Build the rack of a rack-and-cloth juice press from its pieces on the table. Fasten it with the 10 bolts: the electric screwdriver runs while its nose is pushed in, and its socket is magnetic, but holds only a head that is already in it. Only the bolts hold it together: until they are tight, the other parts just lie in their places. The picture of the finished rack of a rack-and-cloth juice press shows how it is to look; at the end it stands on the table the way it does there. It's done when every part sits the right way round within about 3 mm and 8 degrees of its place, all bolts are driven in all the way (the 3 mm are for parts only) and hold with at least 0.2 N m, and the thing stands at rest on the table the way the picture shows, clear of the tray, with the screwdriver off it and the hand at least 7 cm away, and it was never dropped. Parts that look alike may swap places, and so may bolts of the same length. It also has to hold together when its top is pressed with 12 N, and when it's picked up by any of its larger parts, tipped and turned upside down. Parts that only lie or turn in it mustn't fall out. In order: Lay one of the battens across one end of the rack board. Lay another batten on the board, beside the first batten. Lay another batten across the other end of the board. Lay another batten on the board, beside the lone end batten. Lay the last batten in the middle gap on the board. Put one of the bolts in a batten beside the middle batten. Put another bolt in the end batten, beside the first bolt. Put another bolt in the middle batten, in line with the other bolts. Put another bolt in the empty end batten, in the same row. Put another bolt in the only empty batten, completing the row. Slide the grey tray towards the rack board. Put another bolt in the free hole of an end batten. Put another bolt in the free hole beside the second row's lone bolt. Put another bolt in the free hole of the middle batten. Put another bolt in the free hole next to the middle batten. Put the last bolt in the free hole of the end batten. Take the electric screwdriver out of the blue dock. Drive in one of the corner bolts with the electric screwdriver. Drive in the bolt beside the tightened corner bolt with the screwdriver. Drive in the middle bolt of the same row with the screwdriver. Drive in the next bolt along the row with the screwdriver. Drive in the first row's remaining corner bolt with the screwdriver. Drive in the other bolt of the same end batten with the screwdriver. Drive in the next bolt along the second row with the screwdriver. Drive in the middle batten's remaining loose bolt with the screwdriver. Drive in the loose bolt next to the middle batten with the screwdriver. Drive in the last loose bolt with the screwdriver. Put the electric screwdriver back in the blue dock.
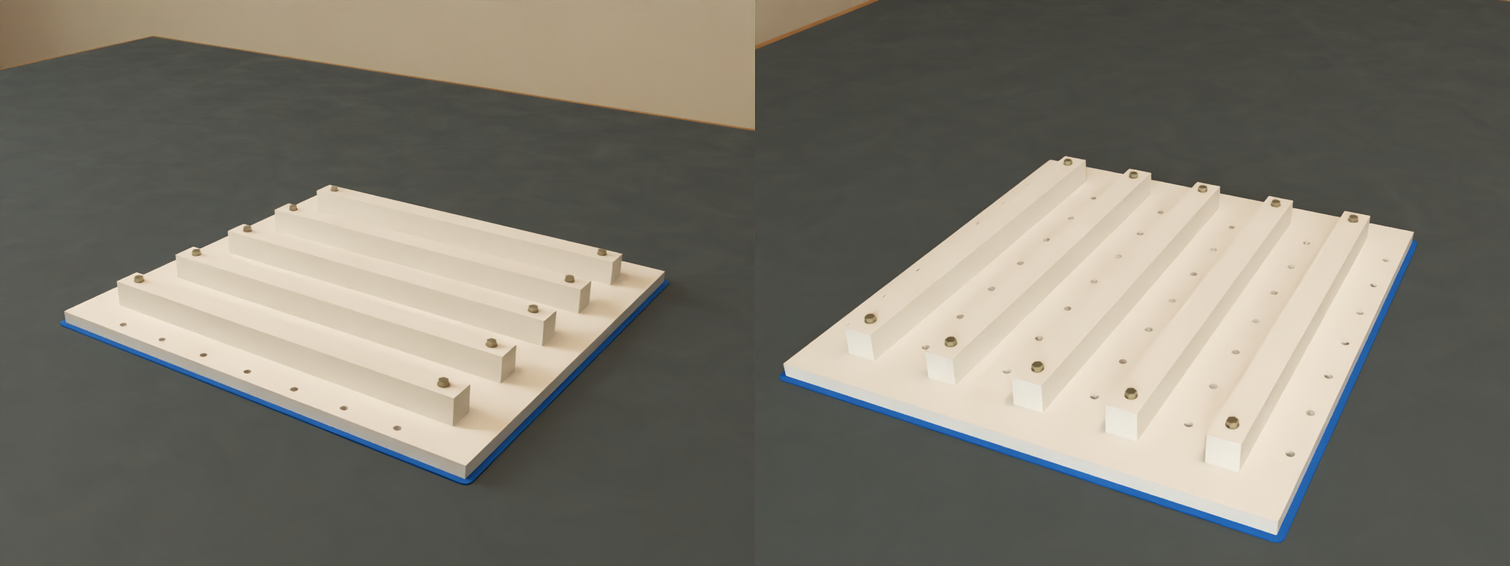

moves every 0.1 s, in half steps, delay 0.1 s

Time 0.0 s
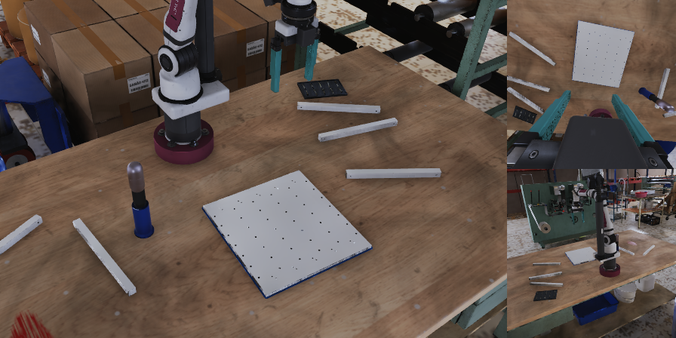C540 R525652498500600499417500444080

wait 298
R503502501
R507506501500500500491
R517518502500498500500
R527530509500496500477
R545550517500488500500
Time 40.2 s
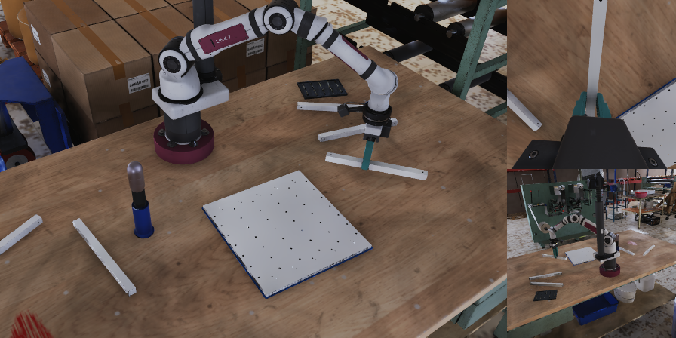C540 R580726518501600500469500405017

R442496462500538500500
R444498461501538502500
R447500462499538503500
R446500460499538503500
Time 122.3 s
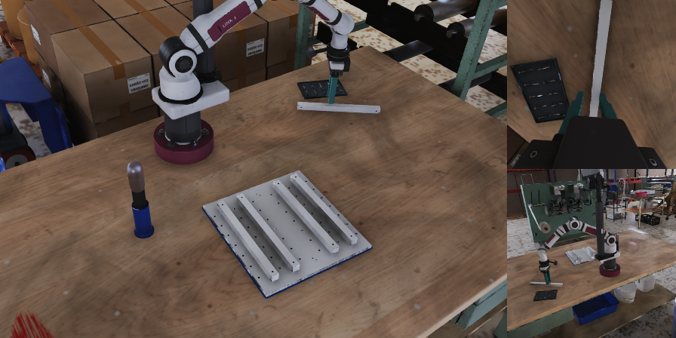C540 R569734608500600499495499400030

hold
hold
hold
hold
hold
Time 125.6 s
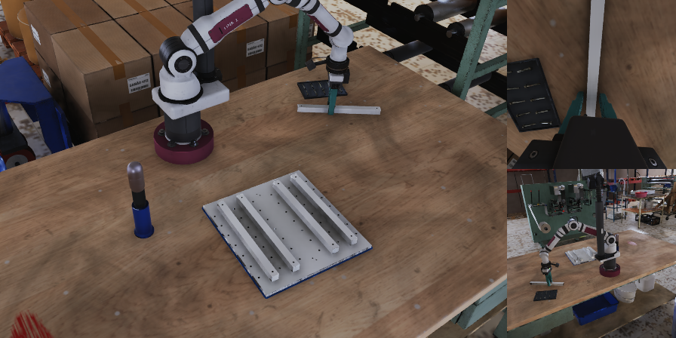C540 R570741603500600500494500400030

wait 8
R500500500500500500470
hold
hold
hold
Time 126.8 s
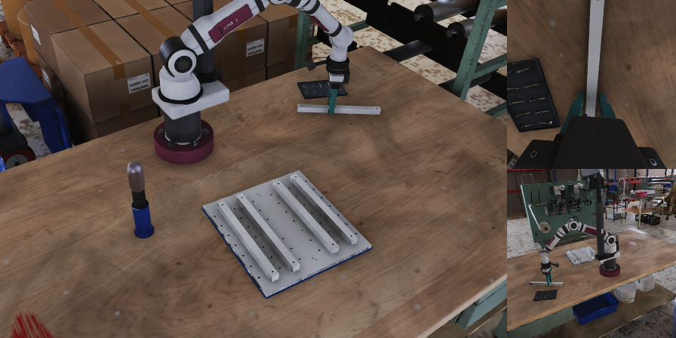C540 R570740603500600500494500400020

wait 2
R500498500
R500494500
R501488502
R499482503
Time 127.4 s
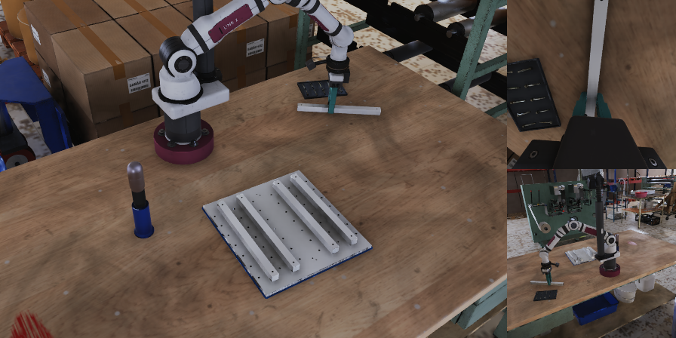C540 R570740603500600500494500400017

R498476501
R500478500
R504482498
hold
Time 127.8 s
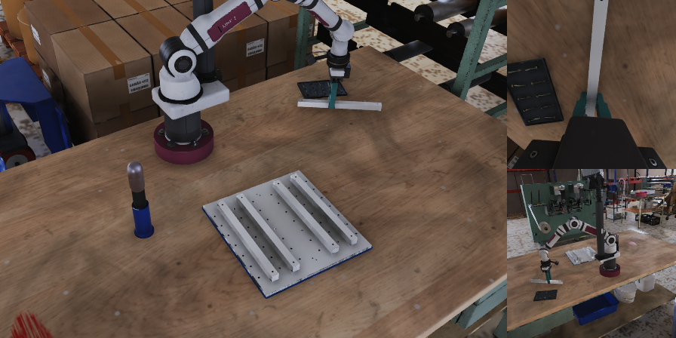C540 R569736603500600500495500400017

hold
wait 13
R500498500
R500492500
R498482496
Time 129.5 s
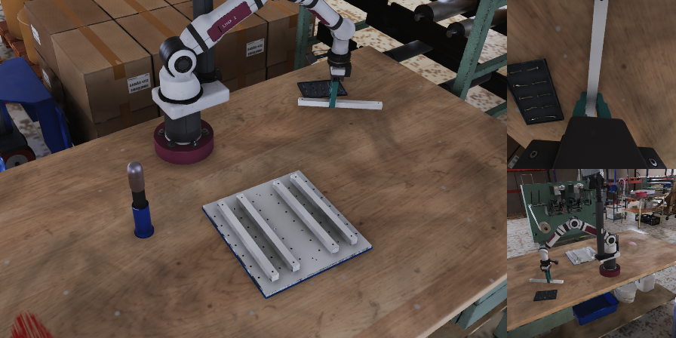C540 R570735603500600500494500400017

R494470483
R487462466500502500500
R475468439500510500500
R463478416498516501500
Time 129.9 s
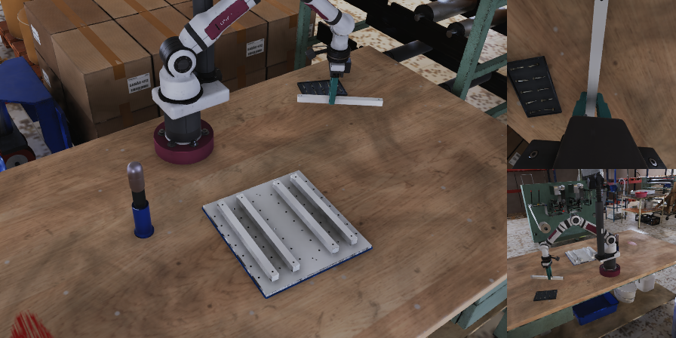C540 R569729600501600500494500400017

R459486399498522501500
R462490396498526501500
R462488396499528503500
R461486399497528504500
